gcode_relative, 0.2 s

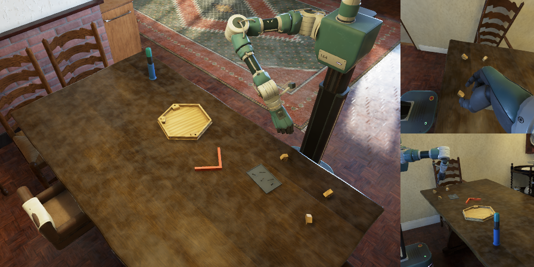R 394 32 967, -38 0 -92, 36 92 -15, 18, tips 15 24 124, 15 70 125, 6 43 74, -10 41 66, -21 39 60. Base. Camera 1363 521 2011, -46 -51 -72, -73 68 -2

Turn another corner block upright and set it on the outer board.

G91 G1 X2.6 Y4.1 Z-14.3 A4.0 B5.4 C-3.5 S17.6
